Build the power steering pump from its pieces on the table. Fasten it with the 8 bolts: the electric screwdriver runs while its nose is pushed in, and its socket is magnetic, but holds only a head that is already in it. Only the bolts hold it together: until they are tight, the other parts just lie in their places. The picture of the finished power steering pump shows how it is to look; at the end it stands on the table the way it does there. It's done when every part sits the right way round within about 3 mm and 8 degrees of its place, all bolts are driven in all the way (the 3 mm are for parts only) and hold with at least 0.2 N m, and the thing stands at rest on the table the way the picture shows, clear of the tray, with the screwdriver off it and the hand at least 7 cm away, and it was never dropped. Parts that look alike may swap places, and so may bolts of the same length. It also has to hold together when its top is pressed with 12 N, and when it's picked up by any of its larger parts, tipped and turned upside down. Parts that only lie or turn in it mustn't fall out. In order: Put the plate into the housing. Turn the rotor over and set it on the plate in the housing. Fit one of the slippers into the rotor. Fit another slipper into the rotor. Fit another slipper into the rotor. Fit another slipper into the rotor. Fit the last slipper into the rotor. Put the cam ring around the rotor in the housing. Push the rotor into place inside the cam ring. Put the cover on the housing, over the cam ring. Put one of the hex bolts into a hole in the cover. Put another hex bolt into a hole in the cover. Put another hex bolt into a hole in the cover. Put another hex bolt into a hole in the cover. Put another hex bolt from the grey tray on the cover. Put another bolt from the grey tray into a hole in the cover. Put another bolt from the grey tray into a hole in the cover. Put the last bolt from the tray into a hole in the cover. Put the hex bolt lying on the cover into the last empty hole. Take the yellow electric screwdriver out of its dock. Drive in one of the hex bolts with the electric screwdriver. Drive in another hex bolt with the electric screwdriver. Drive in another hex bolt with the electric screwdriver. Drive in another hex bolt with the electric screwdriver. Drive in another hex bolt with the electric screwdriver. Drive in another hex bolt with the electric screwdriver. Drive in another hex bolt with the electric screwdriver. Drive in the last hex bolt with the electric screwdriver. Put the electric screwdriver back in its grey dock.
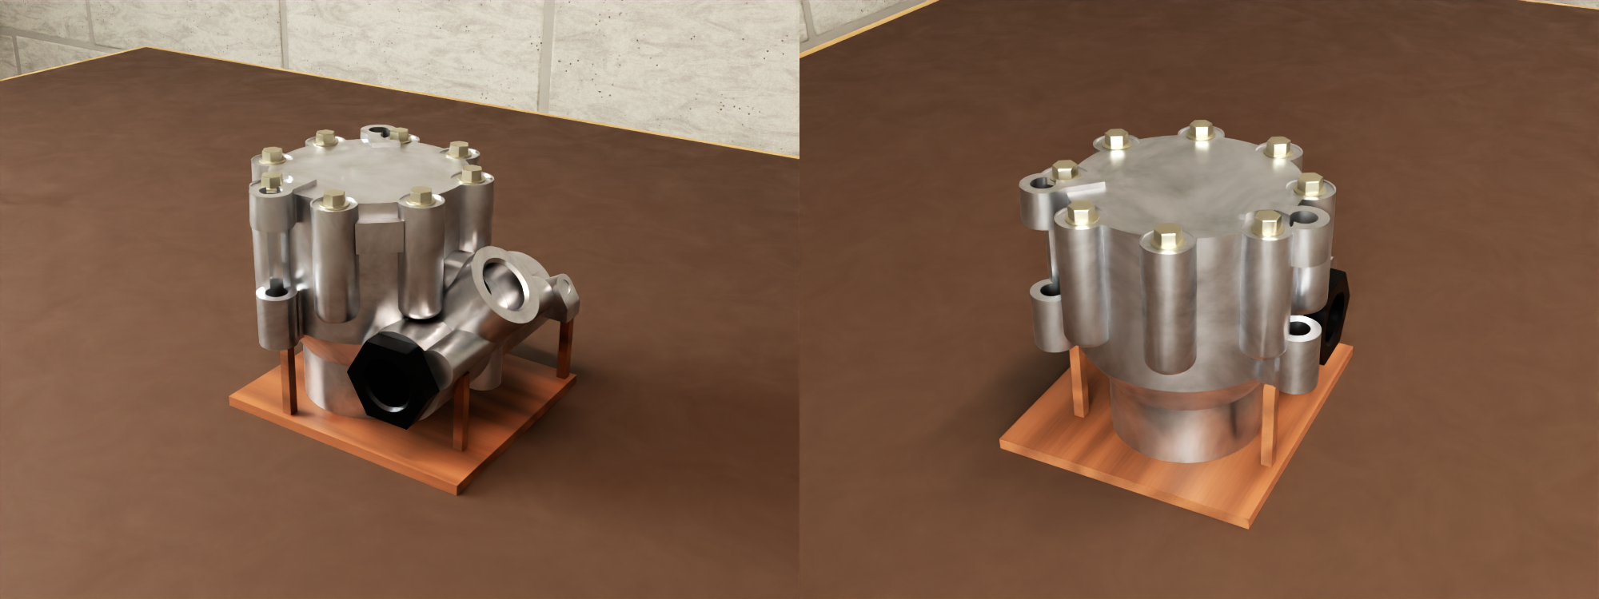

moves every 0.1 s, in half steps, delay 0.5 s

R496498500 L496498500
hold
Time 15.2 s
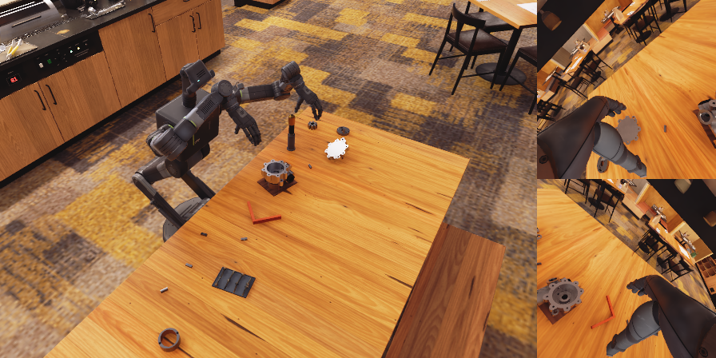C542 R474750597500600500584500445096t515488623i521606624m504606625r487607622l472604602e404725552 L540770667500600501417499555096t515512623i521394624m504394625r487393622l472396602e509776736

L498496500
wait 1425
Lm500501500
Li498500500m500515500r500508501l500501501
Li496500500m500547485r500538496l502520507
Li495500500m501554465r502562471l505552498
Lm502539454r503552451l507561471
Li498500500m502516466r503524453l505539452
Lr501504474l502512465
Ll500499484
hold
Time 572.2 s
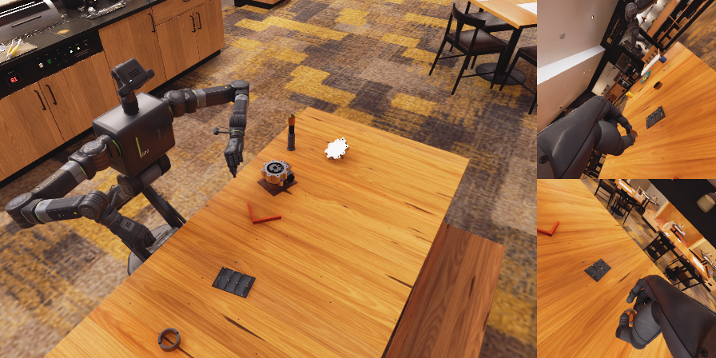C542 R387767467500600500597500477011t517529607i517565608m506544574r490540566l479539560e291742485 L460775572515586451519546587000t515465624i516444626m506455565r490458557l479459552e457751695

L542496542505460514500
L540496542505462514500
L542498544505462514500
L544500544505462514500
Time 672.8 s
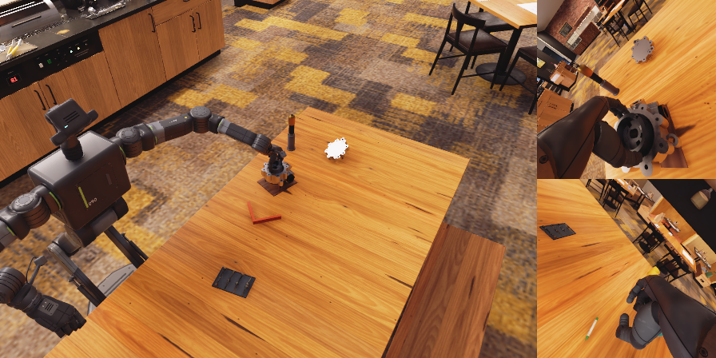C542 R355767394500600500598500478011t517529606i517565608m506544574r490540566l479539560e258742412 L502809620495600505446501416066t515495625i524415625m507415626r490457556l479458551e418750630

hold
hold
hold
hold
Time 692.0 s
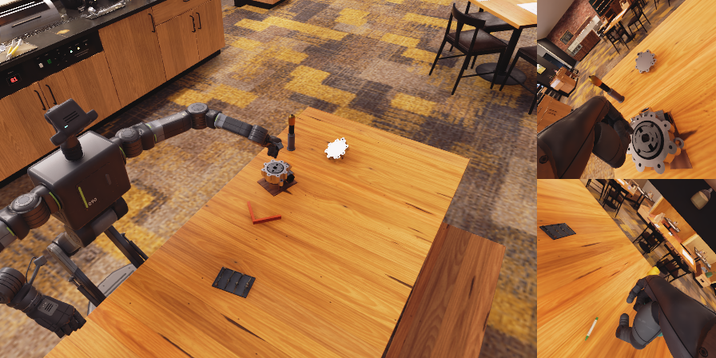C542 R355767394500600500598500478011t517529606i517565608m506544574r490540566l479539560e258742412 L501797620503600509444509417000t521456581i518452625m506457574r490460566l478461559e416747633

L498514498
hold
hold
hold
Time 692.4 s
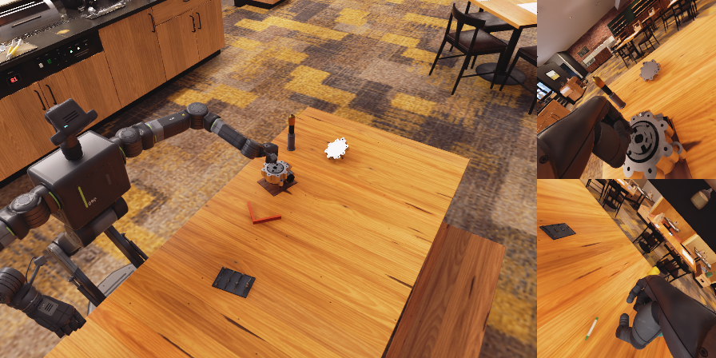C542 R355767394500600500598500478011t517529606i517565608m506544574r490540566l479539560e258742412 L501807619520596520448527419000t521456581i518452625m506457574r490460566l478461559e415750634

hold
hold
hold
hold
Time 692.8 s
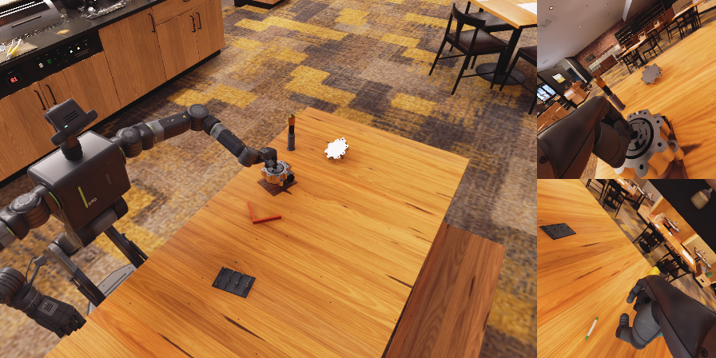C542 R355767394500600500598500478011t517529606i517565608m506544574r490540566l479539560e258742412 L501809619524594522449532420000t521456581i518452625m506457574r490460566l478461559e415750634

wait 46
L500500500
L500502502
L500504502
L498508502
L498510502502500498500
L498510502
L498508500
L498510500
L500510500
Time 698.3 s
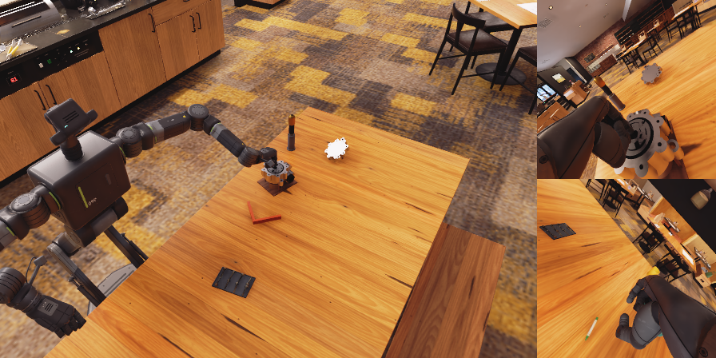C542 R355767394500600500598500478011t517529606i517565608m506544574r490540566l479539560e258742412 L501810619524594522449532420000t521456581i518452625m506457574r490460566l478461559e415751634

L502510500
L504506500
L504502500
L504500500i499499500
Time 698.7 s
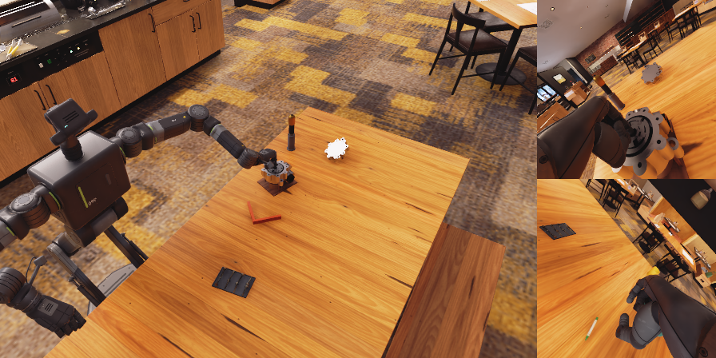C542 R355767394500600500598500478011t517529606i517565608m506544574r490540566l479539560e258742412 L501812620525594523449533420000t521456581i518452625m506457574r490460566l478461559e415751634

L504500500
hold
hold
hold
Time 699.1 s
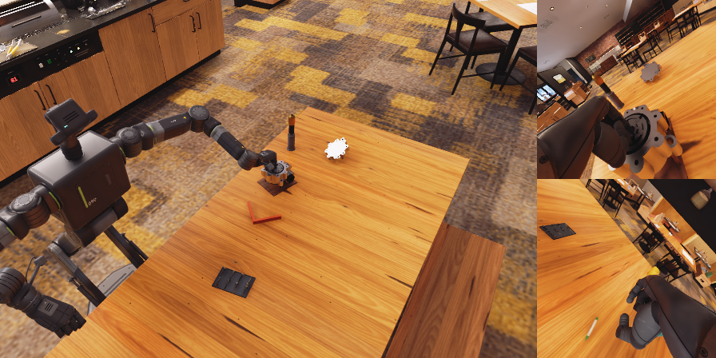C542 R355767394500600500598500478011t517529606i517565608m506544574r490540566l479539560e258742412 L501814620525594523449533420000t521456581i518453624m506457574r490460566l478461559e415752633

hold
Li499497501
hold
Li499496501
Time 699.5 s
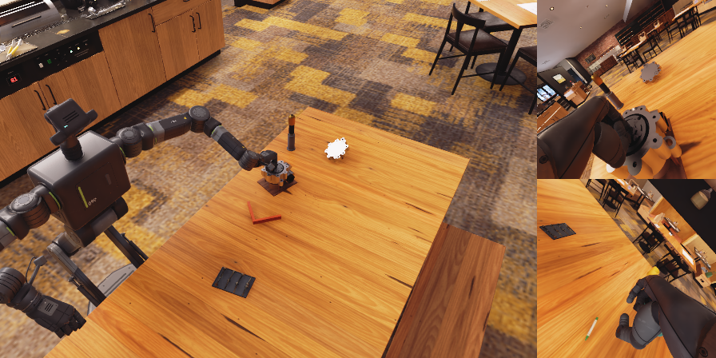C542 R355767394500600500598500478011t517529606i517565608m506544574r490540566l479539560e258742412 L502814620525594523449533420000t521456580i518454624m506457574r490460566l478461559e416752633

Li499495501
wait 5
Li499494502
hold
hold
hold
Li499497501
hold
hold
hold
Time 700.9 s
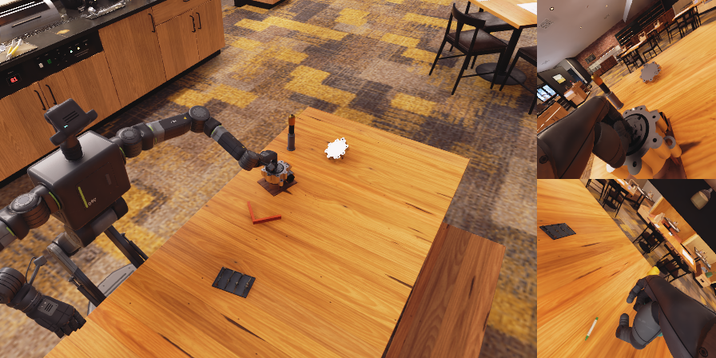C542 R355767394500600500598500478011t517529606i517565608m506544574r490540566l479539560e258742412 L502814620525594523449533420000t521456581i517452625m506457574r490460566l478461559e416752633

hold
hold
hold
Li499497501
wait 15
Li500498501
hold
hold
hold
Li499498501
hold
hold
hold
Li499497501
hold
hold
hold
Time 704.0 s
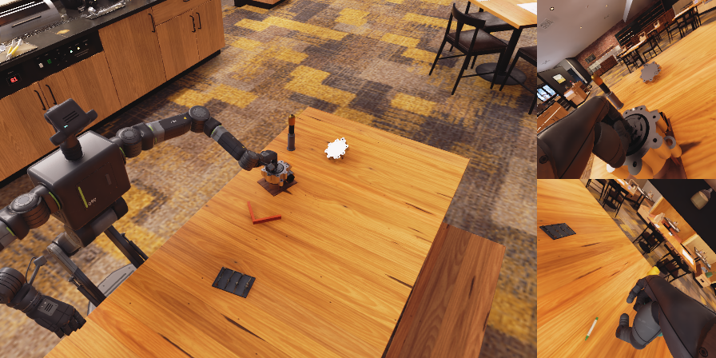C542 R355767394500600500598500478011t517529606i517565608m506544574r490540566l479539560e258742412 L502814620525594523449533420000t521456581i517452624m506457574r490460566l478461559e416752633

hold
hold
L502500502
L504500504
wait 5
Li499496501
hold
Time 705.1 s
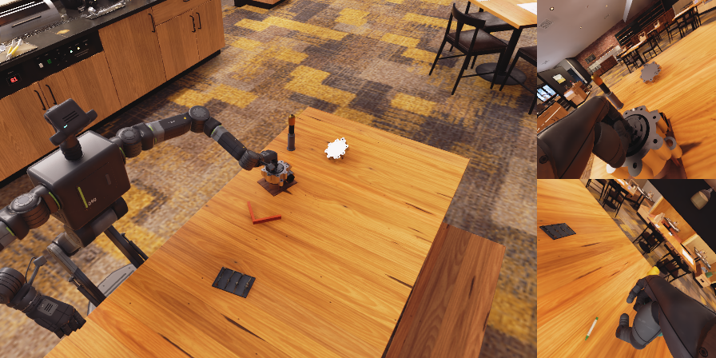C542 R355767394500600500598500478011t517529606i517565608m506544574r490540566l479539560e258742412 L502814620525594523449533420000t521456581i517453624m506457574r490460566l478461559e416752633

hold
Li499495502
hold
hold
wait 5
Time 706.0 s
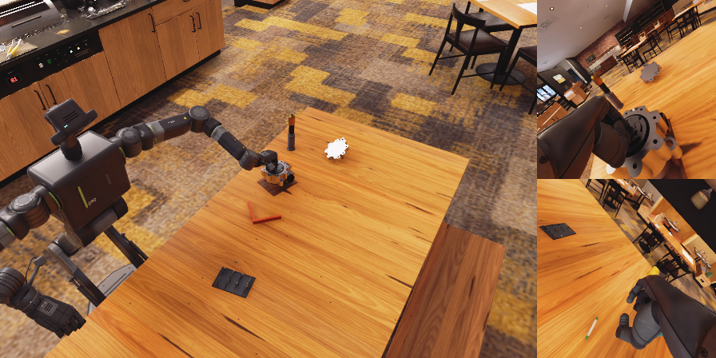C542 R355767394500600500598500478011t517529606i517565608m506544574r490540566l479539560e258742412 L502814620525594523449533420000t521456581i517453624m506457574r490460566l478461559e416752633

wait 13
Li499496501
hold
hold
Li499495501
Li499496501
Li499495501
Li500501500
Li499497501
Li500498501
Li501503499
Li500501500
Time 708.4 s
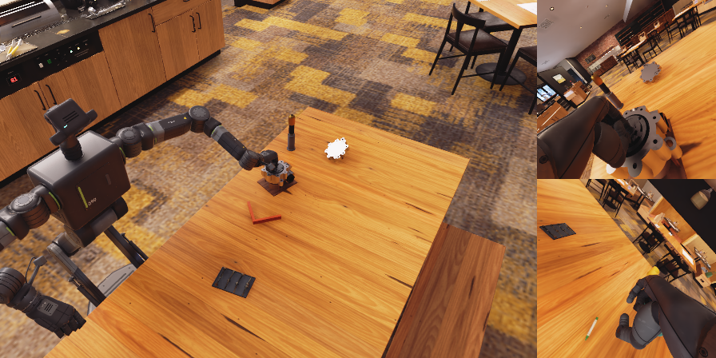C542 R355767394500600500598500478011t517529606i517565608m506544574r490540566l479539560e258742412 L502814620525594523449533420000t521456581i518454623m506457574r490460566l478461559e416752633

Li501505498
L500498500i500500501
Li499497502
hold
Li499497501
Li499497501
hold
Li499496501
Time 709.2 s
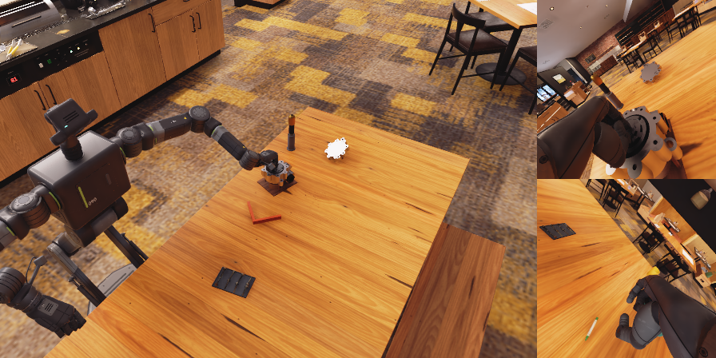C542 R355767394500600500598500478011t517529606i517565608m506544574r490540566l479539560e258742412 L502814620525594523449533420000t521456581i518455623m506457574r490460566l478461559e416752633

hold
Li499495501
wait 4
Li499494502
L498498500
L496494500
L496490502i499494502
L498482500i499494502
L500476500
L500472500
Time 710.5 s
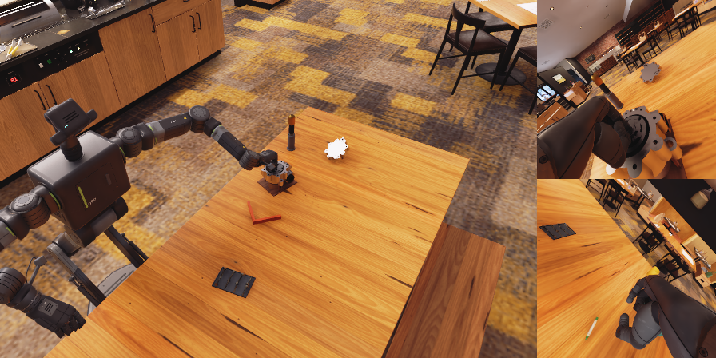C542 R355767394500600500598500478011t517529606i517565608m506544574r490540566l479539560e258742412 L502814620525594523449533420000t521456580i518454624m506457574r490460566l478461559e416752633

L500468502i500499500
L500468500i500503499
L500474498i500503499
hold
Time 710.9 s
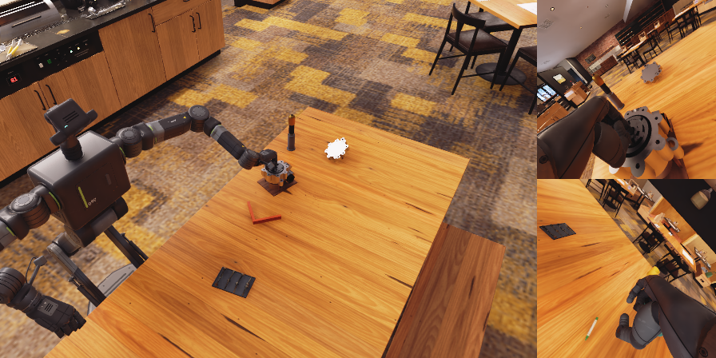C542 R355767394500600500598500478011t517529606i517565608m506544574r490540566l479539560e258742412 L502812620525594523449533420000t521456581i517451625m506457574r490460566l478461559e415751634

hold
Li500499500
hold
hold
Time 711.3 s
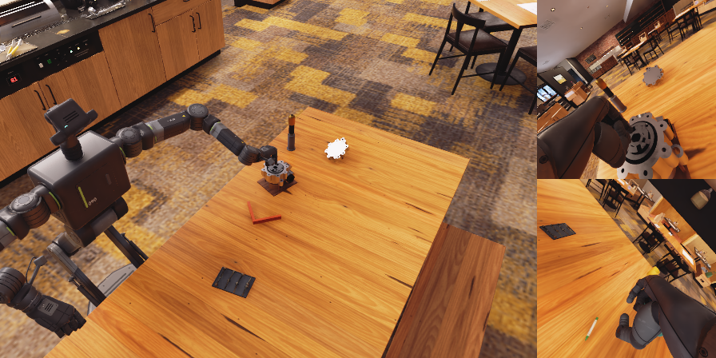C542 R355767394500600500598500478011t517529606i517565608m506544574r490540566l479539560e258742412 L502806620525594523450533420000t521456581i517452625m506457574r490460566l478461559e414750635

Li500498501
Li500498501
hold
hold
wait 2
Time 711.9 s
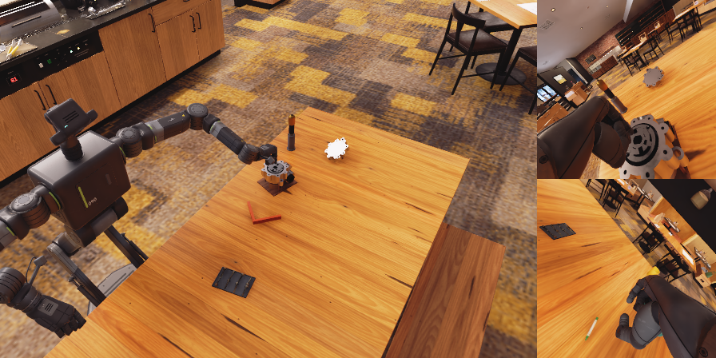C542 R355767394500600500598500478011t517529606i517565608m506544574r490540566l479539560e258742412 L502806620525594523449533420000t521456580i518454624m506457574r490460566l478461559e414750635

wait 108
L500504500
L500508500
L498510500
L498510500
L498510500
L500512500
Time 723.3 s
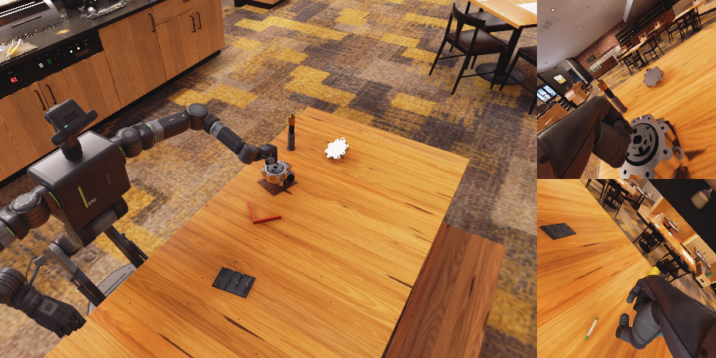C542 R355767394500600500598500478011t517529606i517565608m506544574r490540566l479539560e258742412 L502806620525594523449533420000t521456581i518452625m506457574r490460566l478461559e414750635

L500512500
L500512500
L500510500
L498510500
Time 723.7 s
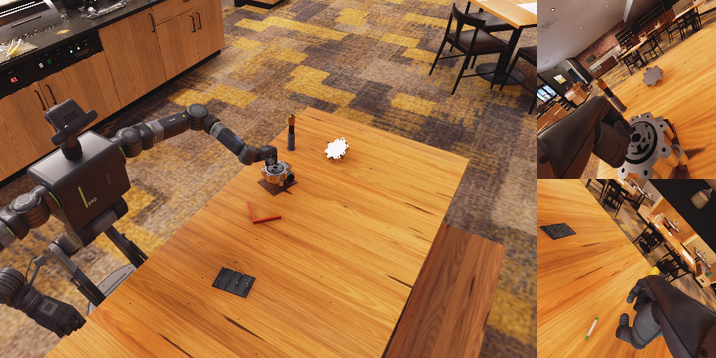C542 R355767394500600500598500478011t517529606i517565608m506544574r490540566l479539560e258742412 L502808620525594523449533420000t521456581i518452625m506457574r490460566l478461559e414750634

L498510500
L498512500
L500512498
L500512496
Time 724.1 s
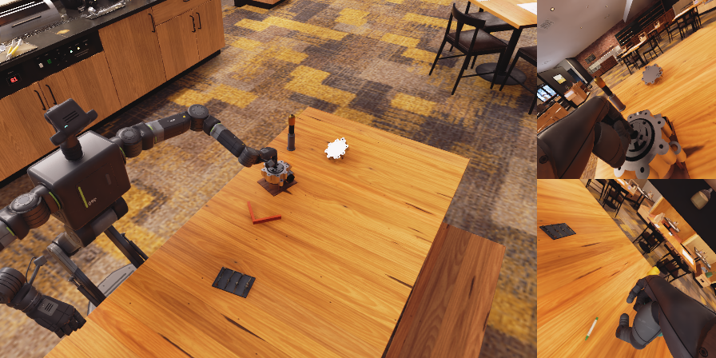C542 R355767394500600500598500478011t517529606i517565608m506544574r490540566l479539560e258742412 L502811620525594523449533420000t521456581i518452625m506457574r490460566l478461559e415751634

L500506494
L498500492
hold
hold
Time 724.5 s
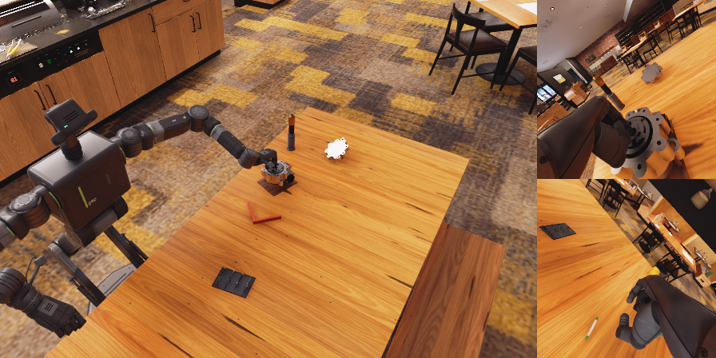C542 R355767394500600500598500478011t517529606i517565608m506544574r490540566l479539560e258742412 L501813620525594523450533420000t521456581i518452625m506457574r490460566l478461559e415752633

hold
hold
hold
hold
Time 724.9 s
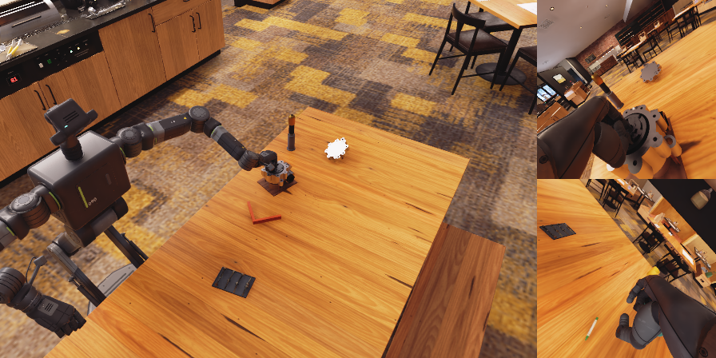C542 R355767394500600500598500478011t517529606i517565608m506544574r490540566l479539560e258742412 L501814619525594523449533420000t521456581i518452625m506457574r490460566l478461559e415752633

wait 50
L500498498
hold
hold
hold
Li499501500
hold
hold
hold
hold
hold
Li500499500
hold
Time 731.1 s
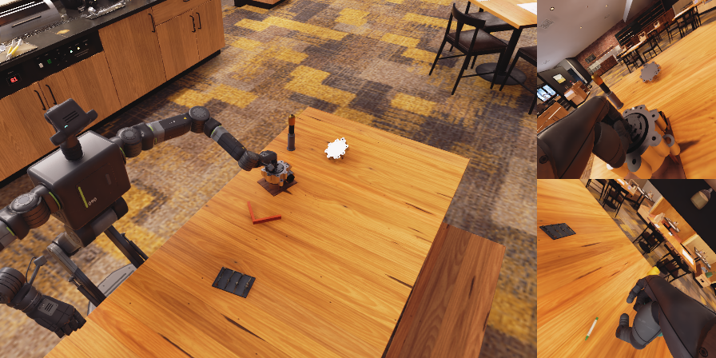C542 R355767394500600500598500478011t517529606i517565608m506544574r490540566l479539560e258742412 L501814619525594523449533420000t521456581i517453624m506457574r490460566l478461559e416752633

Li499498501
Li499498501
hold
Li500498501
Li500499500
hold
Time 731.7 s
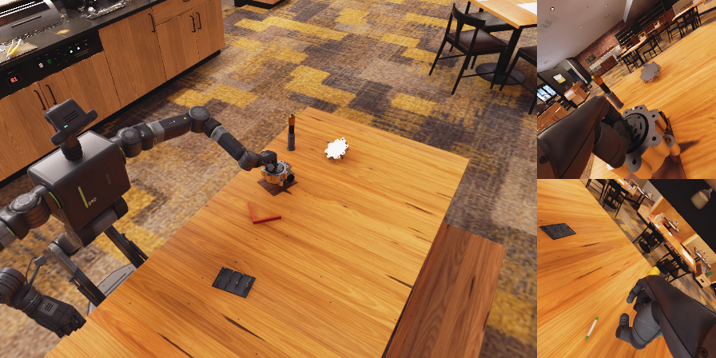C542 R355767394500600500598500478011t517529606i517565608m506544574r490540566l479539560e258742412 L501814619525594523449533420000t521456580i518455624m506457574r490460566l478461559e416752633

hold
hold
Li499498501
hold
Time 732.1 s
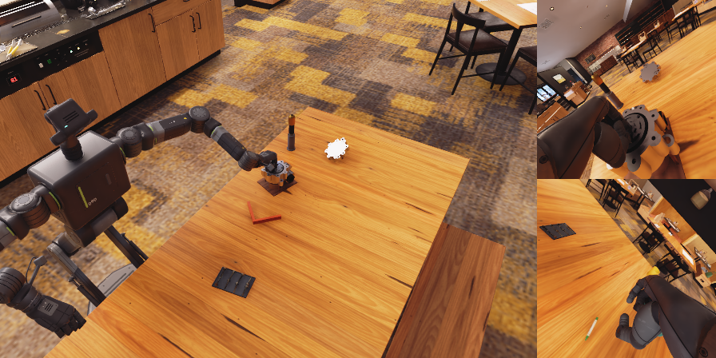C542 R355767394500600500598500478011t517529606i517565608m506544574r490540566l479539560e258742412 L501814619525594523449533420000t521456581i517453624m506457574r490460566l478461559e416752633

Li499497501
Li500499500
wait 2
Li500501500
Li500502500
Li500501500
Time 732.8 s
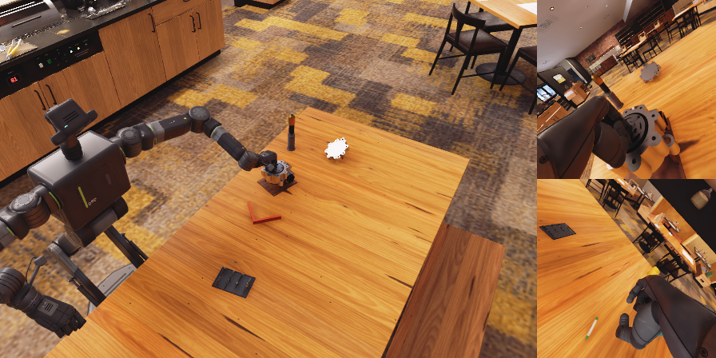C542 R355767394500600500598500478011t517529606i517565608m506544574r490540566l479539560e258742412 L501814619525594523449533420000t521456581i517452625m506457574r490460566l478461559e416752633

Li500499500
hold
hold
hold
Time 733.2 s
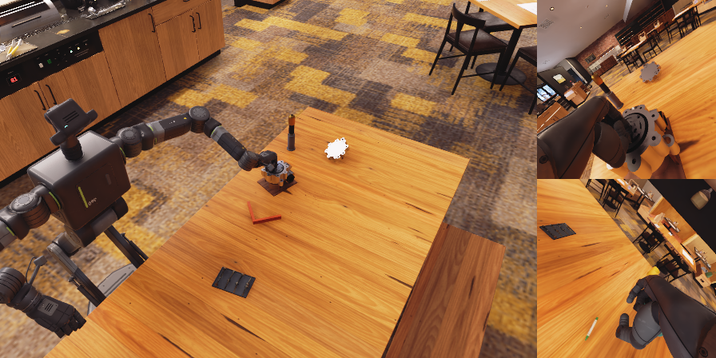C542 R355767394500600500598500478011t517529606i517565608m506544574r490540566l479539560e258742412 L501814619525594523449533420000t521456581i517453624m506457574r490460566l478461559e416752633

hold
Li499497501
hold
hold
Li500499500
